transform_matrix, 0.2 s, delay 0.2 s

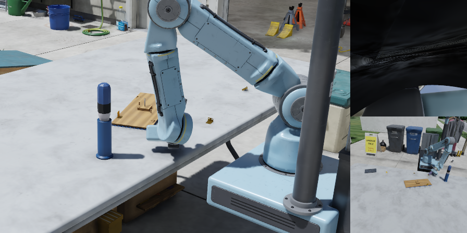R 419 40 15, 51 -68 -53, 80 61 0, 0. Base. Camera -468 1252 680, 55 -75 -37, -80 -60 4
matrix: -0.325 0.796 0.511 0.419 0.419 0.606 -0.676 0.040 -0.848 -0.005 -0.530 0.015; gripper: 0.000
base: 0.000 0.000 0.000

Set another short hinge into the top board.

matrix: -0.324 0.795 0.512 0.419 0.427 0.606 -0.671 0.039 -0.844 0.001 -0.536 0.025
